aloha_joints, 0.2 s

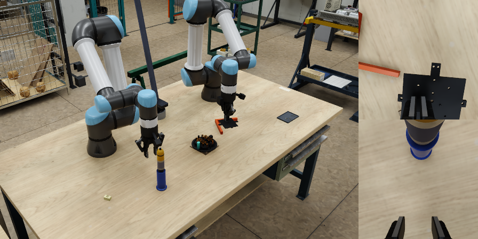R joints -13 -20 141 121 89 2, 377 -352 122, 0 2 -100, -25 -97 -2, 36. L joints 25 5 116 121 91 94, 433 104 144, 0 2 -100, 94 -35 0, 4. Camera 1393 -1133 1067, -62 59 -52, 69 73 0
[0.432, 0.084, 2.030, 2.115, 1.587, 1.641, 0.05, -0.226, -0.342, 2.454, 2.111, 1.561, 0.032, 0.42]

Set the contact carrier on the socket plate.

[0.530, 0.123, 2.028, 2.154, 1.580, 1.947, 0.00, -0.395, -0.379, 2.482, 2.110, 1.577, -0.330, 0.42]
